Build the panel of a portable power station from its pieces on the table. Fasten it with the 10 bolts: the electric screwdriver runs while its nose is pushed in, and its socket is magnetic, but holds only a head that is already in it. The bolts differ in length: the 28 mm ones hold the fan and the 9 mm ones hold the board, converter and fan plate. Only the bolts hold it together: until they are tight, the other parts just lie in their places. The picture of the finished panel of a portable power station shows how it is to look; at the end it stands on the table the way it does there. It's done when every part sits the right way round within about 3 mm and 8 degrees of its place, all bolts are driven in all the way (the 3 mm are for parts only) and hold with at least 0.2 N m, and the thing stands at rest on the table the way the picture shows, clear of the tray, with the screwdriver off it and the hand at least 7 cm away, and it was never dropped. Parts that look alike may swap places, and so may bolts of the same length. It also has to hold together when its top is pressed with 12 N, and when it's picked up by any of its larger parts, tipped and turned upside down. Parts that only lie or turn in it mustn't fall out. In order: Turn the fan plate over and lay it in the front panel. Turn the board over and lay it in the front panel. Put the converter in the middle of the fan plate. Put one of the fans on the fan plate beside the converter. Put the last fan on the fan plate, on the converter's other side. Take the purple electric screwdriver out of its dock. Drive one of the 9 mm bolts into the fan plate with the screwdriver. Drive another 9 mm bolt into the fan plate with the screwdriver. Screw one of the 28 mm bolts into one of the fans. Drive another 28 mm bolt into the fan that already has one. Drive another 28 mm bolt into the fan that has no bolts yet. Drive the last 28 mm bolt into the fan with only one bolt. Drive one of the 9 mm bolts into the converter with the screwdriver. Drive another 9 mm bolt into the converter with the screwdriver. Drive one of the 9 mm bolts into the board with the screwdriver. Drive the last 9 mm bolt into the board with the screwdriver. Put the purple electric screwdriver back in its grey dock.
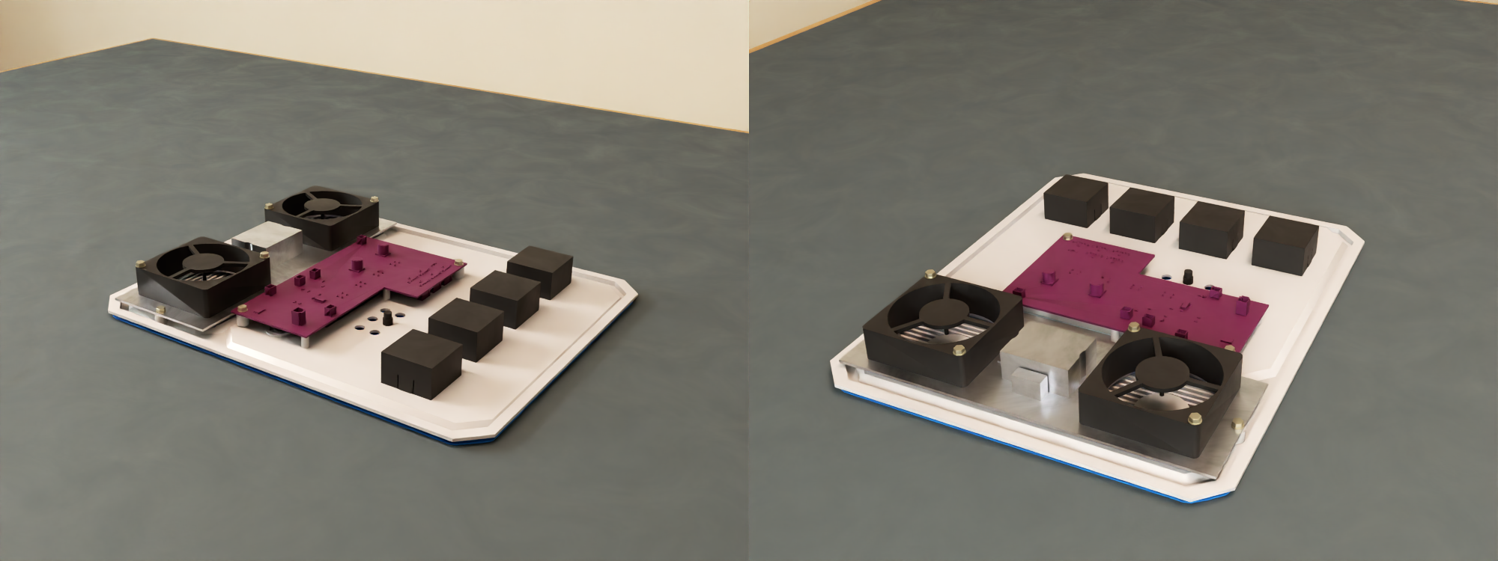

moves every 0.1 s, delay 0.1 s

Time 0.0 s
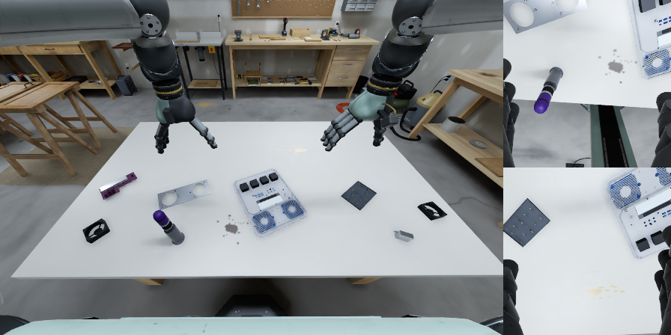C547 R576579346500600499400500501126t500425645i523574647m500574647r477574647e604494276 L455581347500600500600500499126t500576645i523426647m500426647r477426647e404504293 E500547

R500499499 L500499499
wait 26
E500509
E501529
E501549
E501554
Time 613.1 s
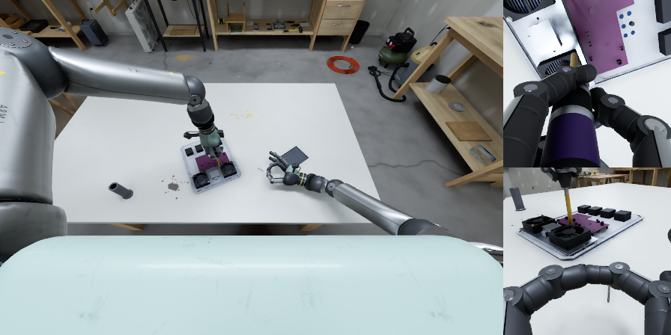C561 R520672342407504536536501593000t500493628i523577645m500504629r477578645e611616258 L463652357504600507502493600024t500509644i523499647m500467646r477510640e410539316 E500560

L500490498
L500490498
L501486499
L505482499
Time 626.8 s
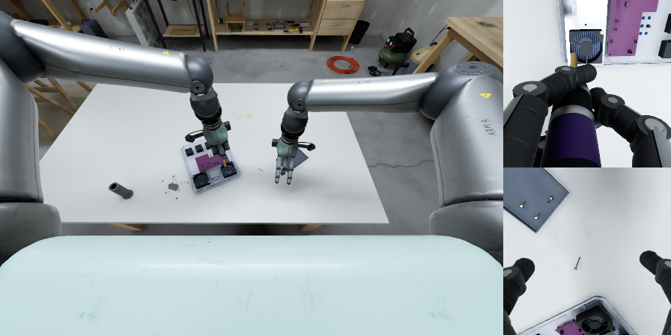C561 R535653342501600500481500402092t500444645i523602629m500553647r477603629e595553313 L472635346501600508468493594024t500509644i523499647m500467646r477510640e410531314 E500560

R493508503501532501500t500506499m500489495
R492508503501534501500t500506500m500489491
R492508503501535501500t500507499m500489487
R492509503501536501500t500508495m500490488
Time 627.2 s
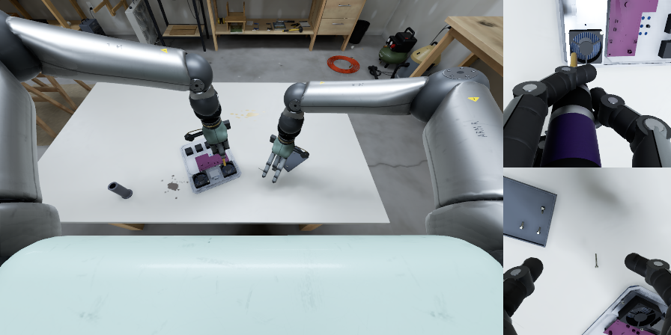C561 R532655344500600501438501422070t500450645i523602629m500538640r477603629e593557314 L472634346501600508468493594024t500509644i523499647m500467646r477510640e410530314 E500560

R492508502501536501500t500509492m500490493
R492508502501536502500t500509490m500490497
R492508503501536502500t500509487m500490499
R492508503501536502500t500510491m500489500e492511501
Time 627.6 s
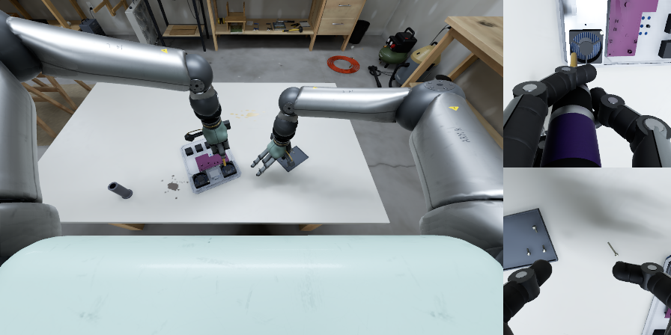C561 R528660345499600503406500466046t500462637i523602629m500526631r477603629e591563314 L472634346501600508468493594024t500509644i523499647m500467646r477510640e410531314 E500560

R492508502501536502500t500508495m500489500e491506502
R492509502500536502500t500507499m500495500e490502503
R493508502500536502500t500506500m500495500
R492507502500536503500t500506501
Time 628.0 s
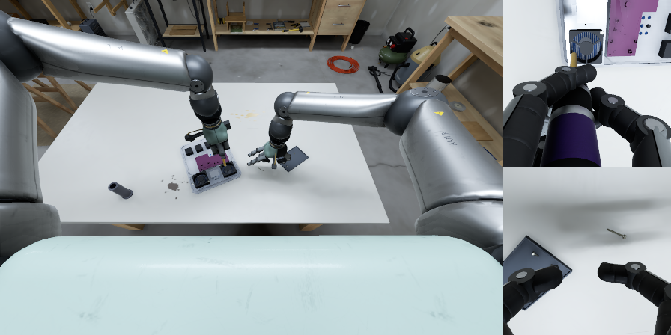C561 R524664347498600504402498520026t500472629i523602629m500516631r477603629e587566315 L472634346501600508468493594024t500509644i523499647m500467646r477510640e410531314 E500560

R492508502500536503500t500508500
R493508503501536503500t500510500
R492508503501536503500t500505500e493511499
R492508502500536503500t500505500
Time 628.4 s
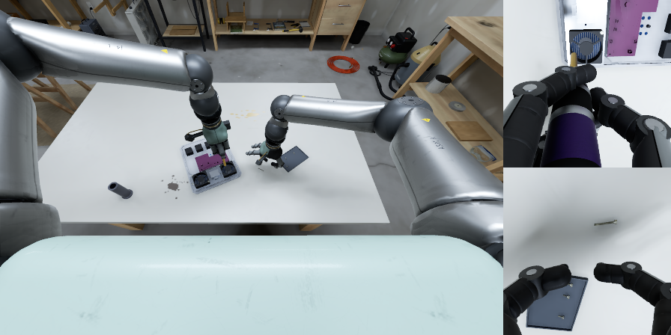C561 R521668349497600506428494569015t500480629i523602629m500513631r477603629e585572315 L472634346501600508468493594024t500509644i523499647m500467646r477510640e410531314 E500560

R492508502500536503500t500504500
R492508502500536503500t500500499m500498499
R492508502500536504500t500502498i500498502m500495498r500498502
R492508503500535504500t500504497i500494505m500492496r500495504
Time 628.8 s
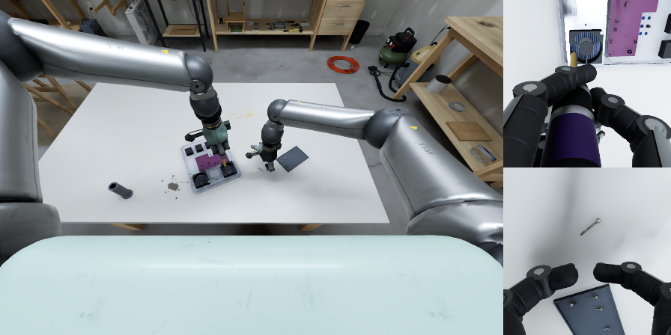C561 R517672350496600507475492597011t500483629i523602629m500512631r477603629e582578313 L472634346501600508468493594024t500509644i523499647m500467646r477510640e410531314 E500560

R493507503499535504500i500494505r500494505
R494506502499530503500t500502501i500502498m500504502r500502499e492508499
R495506502500524502500m500506503
R495504501501518502500
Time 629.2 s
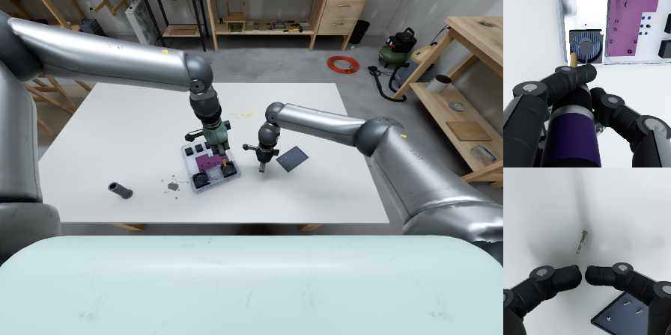C561 R514675352495600508523493597004t500486628i523599632m500509629r477600631e579583313 L472634346501600508468493594024t500509644i523499647m500467646r477510640e410531314 E500560

R497503500500515502500
R499501500500508501500
R500500499500502500500
hold
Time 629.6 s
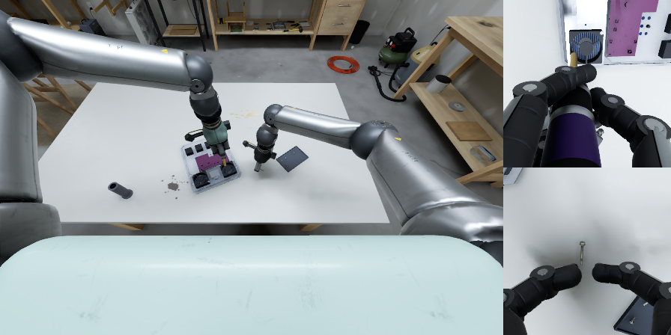C561 R513677353495599509540494591008t500486629i523602629m500512631r477603629e578584312 L472634346501600508468493594024t500509644i523499647m500467646r477510640e410531314 E500560

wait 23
Li500500501
R500502499
R500507499 Li500501500
R501515498501501500500
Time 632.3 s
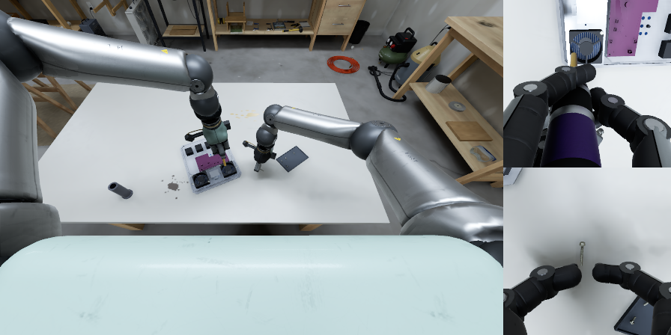C561 R513678353495599509540494591008t500486629i523602629m500512631r477603629e578585312 L472634346501600508468493594024t500509644i523498648m500467646r477510640e410531314 E500560

R501522498
R500522498500501501500 Lt500482490
R500516499
R500510498
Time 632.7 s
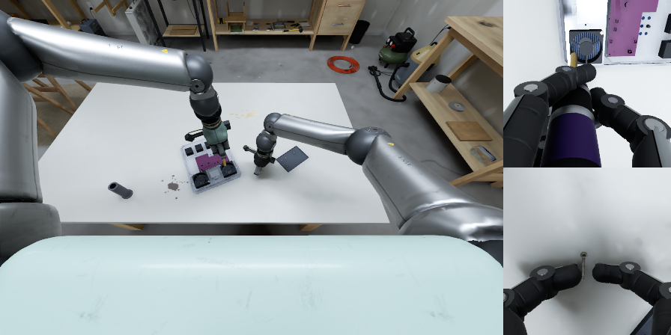C561 R513686352495599509541494591008t500486629i523602629m500512631r477603629e576590310 L472634346501600508468493594024t500509644i523498647m500467646r477510640e410531314 E500560

R500506498 Li500501499
R501503499
hold
hold
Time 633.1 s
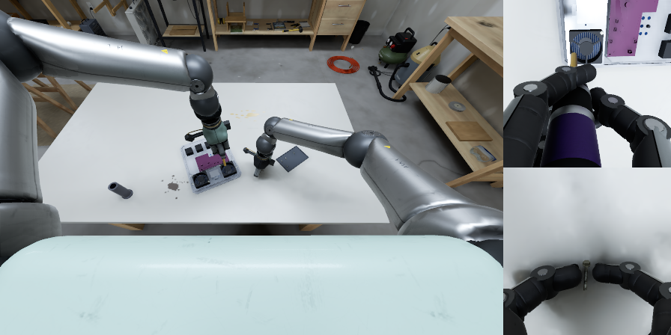C561 R513689352494599509541494591008t500486628i523602629m500512631r477603629e576590310 L472634346501600508468493594024t500509644i523499647m500467646r477510640e410531314 E500560

Rt500502501m500498500
Rt500505501m500495500
hold
Rm500495500
Rt500503501m500495500
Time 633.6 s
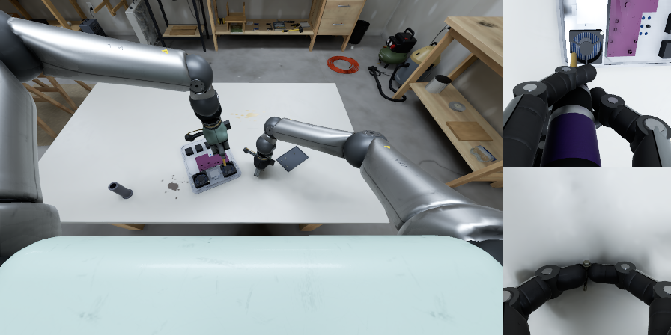C561 R513689352494599509541494591000t500491628i523602629m500508631r477603629e576591310 L472634346501600508468493594024t500509644i523499647m500467646r477510640e410531314 E500560

Rt500503501
Rt500499500i500500501m500498499
Rt500501498i500497503m500495496r500497502
Ri500495505r500495504
